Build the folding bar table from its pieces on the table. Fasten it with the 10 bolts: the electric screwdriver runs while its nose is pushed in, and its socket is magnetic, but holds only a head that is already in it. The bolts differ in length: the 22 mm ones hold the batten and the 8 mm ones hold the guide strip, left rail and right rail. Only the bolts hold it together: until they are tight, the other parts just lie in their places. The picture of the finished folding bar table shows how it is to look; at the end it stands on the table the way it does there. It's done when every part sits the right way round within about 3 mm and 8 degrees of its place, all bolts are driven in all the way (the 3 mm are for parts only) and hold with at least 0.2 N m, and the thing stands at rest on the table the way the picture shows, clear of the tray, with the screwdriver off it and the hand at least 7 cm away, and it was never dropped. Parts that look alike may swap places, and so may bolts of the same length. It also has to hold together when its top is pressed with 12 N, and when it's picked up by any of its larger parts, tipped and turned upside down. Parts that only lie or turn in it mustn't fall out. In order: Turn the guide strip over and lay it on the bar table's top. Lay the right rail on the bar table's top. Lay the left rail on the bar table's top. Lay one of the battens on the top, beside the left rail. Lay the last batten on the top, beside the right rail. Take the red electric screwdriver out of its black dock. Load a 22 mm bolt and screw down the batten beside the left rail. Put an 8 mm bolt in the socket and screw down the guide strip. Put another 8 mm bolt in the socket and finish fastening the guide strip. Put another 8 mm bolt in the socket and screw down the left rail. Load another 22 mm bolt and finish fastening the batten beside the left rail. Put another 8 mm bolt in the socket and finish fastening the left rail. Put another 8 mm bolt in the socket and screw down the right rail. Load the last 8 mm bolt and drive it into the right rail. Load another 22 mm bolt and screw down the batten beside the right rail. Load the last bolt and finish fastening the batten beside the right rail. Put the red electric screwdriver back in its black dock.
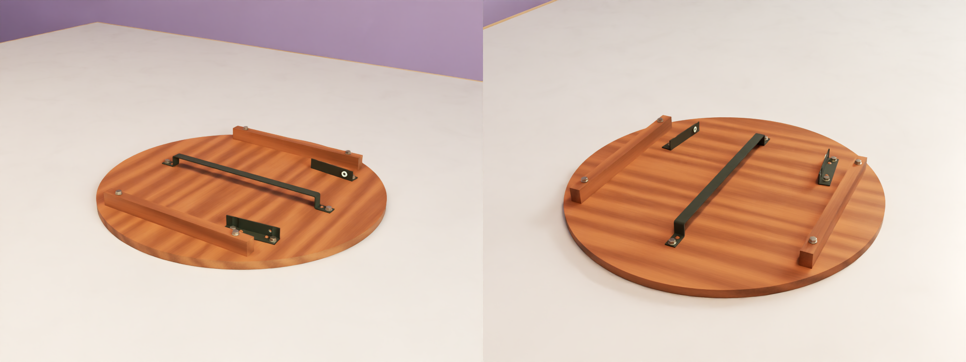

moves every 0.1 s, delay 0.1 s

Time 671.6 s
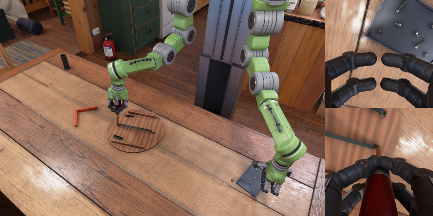C543 R445703463480597514402481489000t519494646i518506645m482509646r482490646e504653514 L606721367498600501531500595005t518510631i518489631m482490630r482510631e606648444

R511503493506500509500
R509501495504500506500
R506498497502500504500
R503494499501500502500
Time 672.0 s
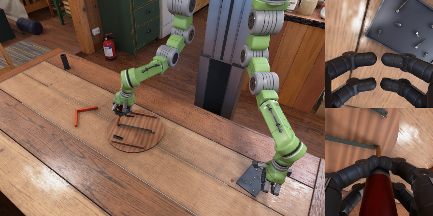C543 R449704460470593522405472487000t519494646i518506645m482509646r482489646e507654512 L606721367498600501531499595005t518510631i518489631m482490630r482510631e606648444

R502490500
R501489501
R500490501
R499491501
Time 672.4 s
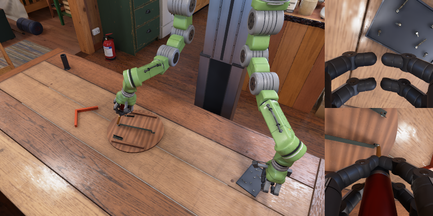C543 R450701460468592522405471487000t519494646i518506645m482509646r482489646e507653512 L606721367498600501531500595005t518510631i518489631m482490630r482510631e606648444

R500493501
hold
hold
hold
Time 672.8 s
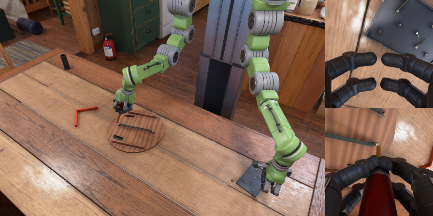C543 R450699460468592522405471487000t519494646i518506645m482509646r482489646e507652512 L606721367498600501531500595005t518510631i518489631m482490630r482510631e606648444

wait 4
R500498501500500501500
hold
hold
hold
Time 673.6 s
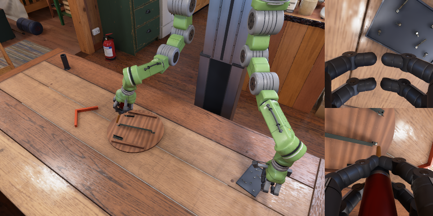C543 R449699460468592523406470487000t519494646i518506645m482509646r482489646e507652512 L606721367498600501531500595005t518510631i518489631m482490630r482510631e606648444

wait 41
R500498501 L500498501
R500493501 L500493501e500494499
R500484502 L500485501e500485499
R500476502 L500476501e500477499
R501471502e499474498 L501471502e500471499
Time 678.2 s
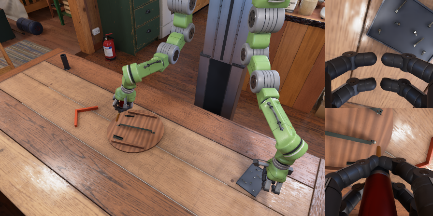C543 R449695460468592523406470487000t519494646i518506645m482509646r482489646e507650512 L606717367498600501531499595005t518510631i518489631m482490630r482510631e606646444

R501468501e499471498 L501468502e500469499
R501468501e499469498 L500469501e500469498
R500470501e499470498 L500471501e499471498
R500475501e499476498 L500476501e499476498
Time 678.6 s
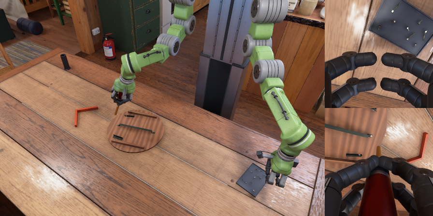C543 R450682460468592522406470487000t519494646i518506645m482509646r482489646e507638512 L606705367498600501531500595005t518510631i518489631m482490630r482510631e606633444

R500483501 L500483501
R500492502 L500491501
hold
R500497501
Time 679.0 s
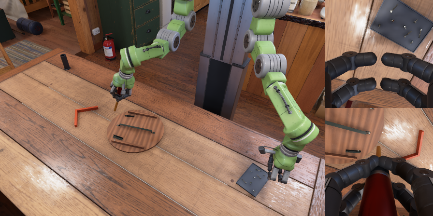C543 R449677460468592523406470487000t519494646i518506645m482509646r482489646e507632512 L606699367498600501531500595005t518510631i518489631m482490630r482510631e606627444

hold
hold
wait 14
R503498499500500499500 L501500502
R507498497 L502502503
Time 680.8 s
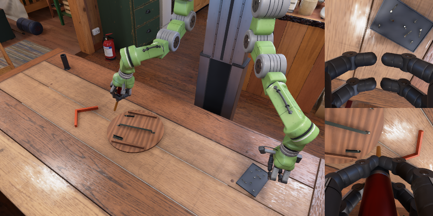C543 R449676460468592523406470487000t519494646i518506645m482509646r482489646e507632511 L606699367498600501531500595005t518510631i518489631m482490630r482510631e606627444

R514497491499498498500 L503505505500501500500
R522497486498497496500 L505508506500502500500
R530496481497496495500 L507511508500503500500
R536495476497495494500 L508514510500503500500
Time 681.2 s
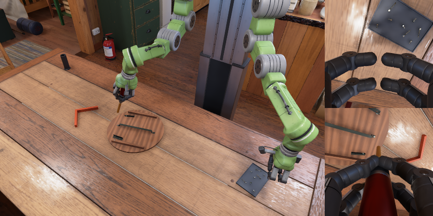C543 R456676455471594520405474484000t519494646i518506645m482509646r482489646e509630510 L608702369498600501533499594005t518510631i518489631m482490630r482510631e607629446

R540495473497494493500 L509516511500503500500
R542494470496493493500 L510517511499503500500
R543495470496494492500 L510517511499504500500
R543495470496494492500e507494485 L510517513500504500500
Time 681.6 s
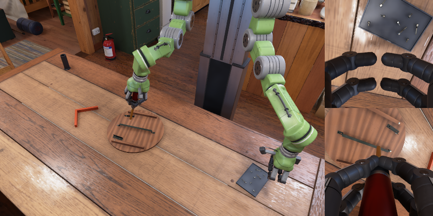C543 R471675444477596515405480478000t519494646i518506645m482509646r482489646e511626507 L611708372498600501537500593005t518510631i518489631m482490630r482510631e607631448

R543495470496494492500 L510516512500503500500
R543495470496494493500 L510517512500503500500
R542493470496494493500 L510516511499504500500
R542494471496493492500 L511517512500504500500
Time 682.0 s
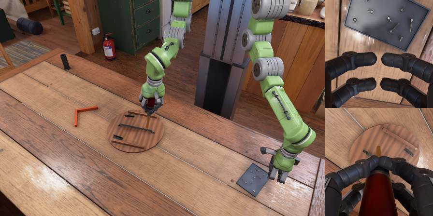C543 R489673431486599508405489470000t519494646i518506645m482509646r482489646e515623500 L615715376498600501541500591005t518510631i518489631m482490630r482510631e609636452

R542494470496493492500 L510517512500503500500
R542494470496494492500 L510516511499503500500
R542494470495494492500 L509516511499503499500
R542494471495494492500e509496479 L508515509500503499500
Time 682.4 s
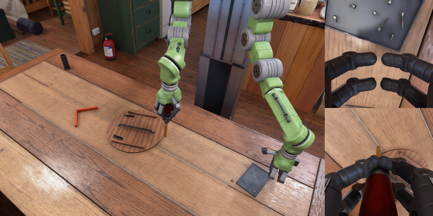C543 R507671418496600503408497462000t519494646i518506645m482509646r482490646e518619492 L620723381498600501546500589005t518510631i518489631m482490630r482510631e610639455

R542495472496494493500 L506515508500503500500e502503500
R541495472496494493500 L505514507
R536494475496494494500 L503510505
R529496480496495495500 L501509504
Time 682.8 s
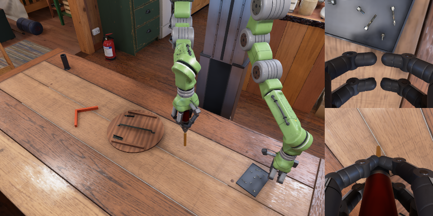C543 R525669406506600498411504454000t519494646i518506645m482509646r482490646e522616484 L623729383498600501549500587005t518510631i518489631m482490630r482510631e611641456

R521496486497497496500 L501504502
R513497491498498497500 L500503502
R506497496498499498500
hold
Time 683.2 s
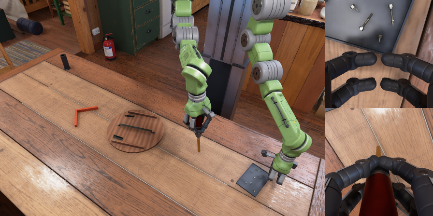C543 R535669399511599496414508449000t519494646i518506645m482509646r482490646e525614478 L623732384498600501549500587005t518510631i518489631m482490630r482510631e611642456

R500498502
hold
hold
hold
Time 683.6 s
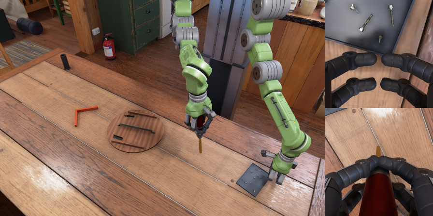C543 R536669398512599494414508449000t519494646i518506645m482509646r482490646e525614479 L623732384498600501549500587005t518510631i518489631m482490630r482510631e611642456

hold
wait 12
L499501502
L497503503500501500500
L495505504
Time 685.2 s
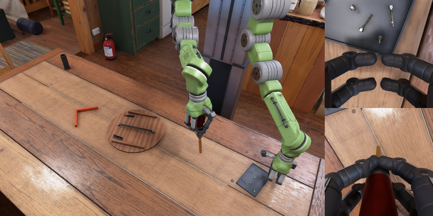C543 R536669398512599494414508449000t519494646i518506645m482509646r482490646e525614479 L623733384498600501549500587005t518510631i518489631m482490630r482510631e611642456

L494506505
L495507505
L496506504
L498505503
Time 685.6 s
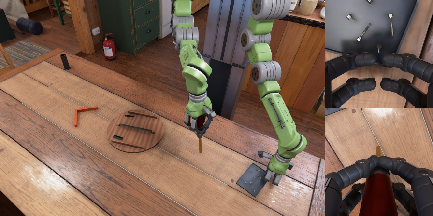C543 R536669398512599494414508449000t519494646i518506645m482509646r482490646e525614479 L621736386498600501550500587005t518510631i518489631m482490630r482510631e610643456

L499504502
hold
L500501501
hold
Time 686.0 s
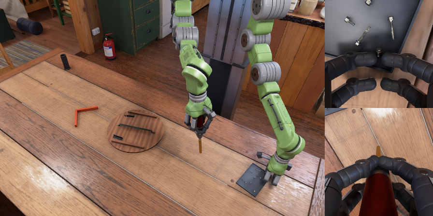C543 R536669398512599494414508449000t519494646i518506645m482509646r482490646e525614479 L620738386498600501550500587005t518510631i518489631m482490630r482510631e610644456

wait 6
Lt500499500i500501500m500501500r500499500
Lt500495500i500505500m500505500r500495500
hold
Lt500495500i500505500m500505500r500495500
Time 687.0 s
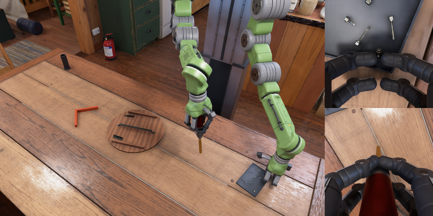C543 R536669398512599494414508449000t519494646i518506645m482509646r482490646e525614479 L621738386498600501550500587000t518507631i518492631m482492630r482508631e610644456

Lt500499499i500503499m500502499r500498499
L499500501i500503498r500497498
L499501501t500498498i500504498m500503498
L500502502
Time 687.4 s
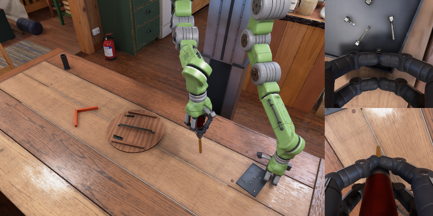C543 R536669398512599494414508449000t519494646i518506645m482509646r482490646e525614479 L620738386498600501550500587000t518507631i518493631m482493631r482506631e610644456

L500502502
L500502502
hold
hold
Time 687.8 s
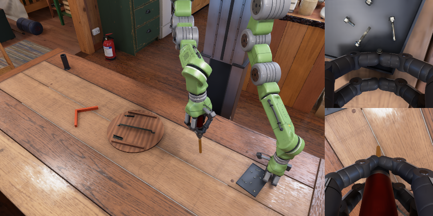C543 R536668398512599494414508449000t519494646i518506645m482509646r482490646e525614479 L620739386498600501550500587000t518506631i518493631m482493630r482506631e610644456

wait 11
Lr500497499
L500501502
L500500502
L500497502
L500494502i500504498
L500489501r500497498
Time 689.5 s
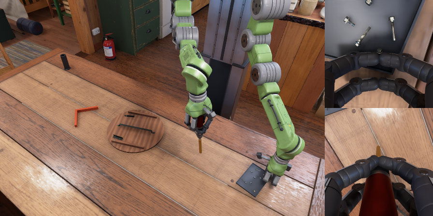C543 R536669398512599494414508449000t519494646i518506645m482509646r482490646e525614478 L620738386498600501550500587000t518506631i518493631m482493631r482506631e610644456

L500486501
L499487502
L500490502
L500495501
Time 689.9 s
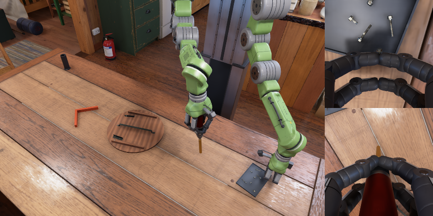C543 R536668398512599494414508449000t519494646i518506645m482509646r482490646e525614479 L620734386498600501550500587000t518506631i518493631m482493630r482506631e610642457

L500498501
hold
hold
hold
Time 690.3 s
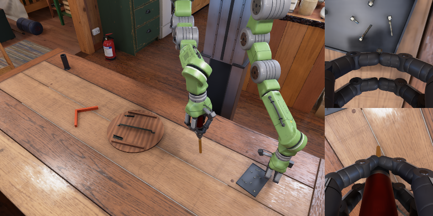C543 R536669398512599495414508449000t519494646i518506645m482509646r482490646e525614479 L620733386498600501550500587000t518506631i518493631m482493630r482506631e610642457

hold
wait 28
R500499502500499500500 L498496501
R500499502500497500500 L495494502501499502500
R500498502499495500500 L488492502503498506500
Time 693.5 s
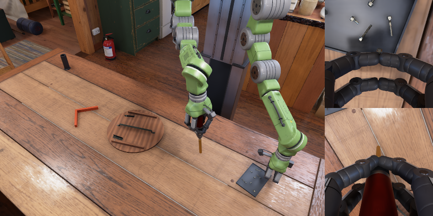C543 R536669398512599495415508448000t519494646i518506645m482509646r482490646e525614478 L620732386498600501550500587000t518506631i518493631m482493630r482506631e610642457

R499498502499494500500 L480490503505496510500
R499498502499491501500 L470488504507494516500
R500499502499489501500 L461488505509493520500
R500498501498488501500 L453488505509492525500
